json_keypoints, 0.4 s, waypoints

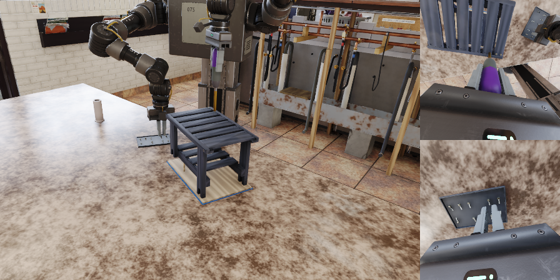R 363 -102 34, 0 -1 -100, -65 76 0, 10. L 435 163 368, 3 -3 -100, -71 -70 0, 33. Base. Camera 1478 517 624, -85 -30 -44, -35 94 3
{"right": {"points": [363.7, -101.1, 153.9, 373.2, -112.9, 33.9, 353.8, -90.4, 33.8]}, "left": {"points": [431.8, 166.8, 487.5, 416.6, 145.0, 367.6, 453.8, 182.0, 367.6]}, "base": [0.0, 0.0, 0.000]}

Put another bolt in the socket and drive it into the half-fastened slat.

{"right": {"points": [361.6, -103.9, 140.1, 371.0, -115.9, 20.1, 351.6, -93.1, 20.0]}, "left": {"points": [433.3, 165.3, 480.4, 428.6, 155.5, 360.5, 442.8, 169.7, 360.4]}, "base": [-0.1, 0.0, 0.001]}
